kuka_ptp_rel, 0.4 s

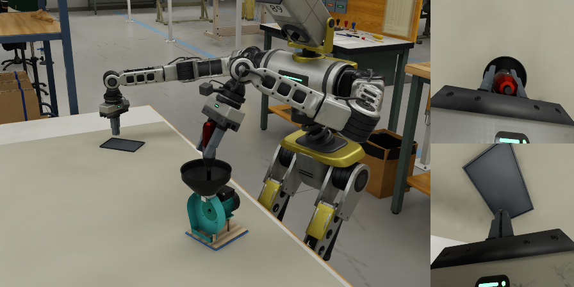R joints 38 73 -33 52 75 -87 48, 369 -651 45, -1 0 -100, 97 25 0, 3. L joints 89 30 -68 89 69 -89 40, 570 111 269, 47 -13 -87, -27 -96 0, 30. Torso joints 351. Base. Camera 1278 920 724, -62 -68 -38, -74 67 1

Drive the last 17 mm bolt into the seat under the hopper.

R: GRIP(5.4)
L: GRIP(0.1)
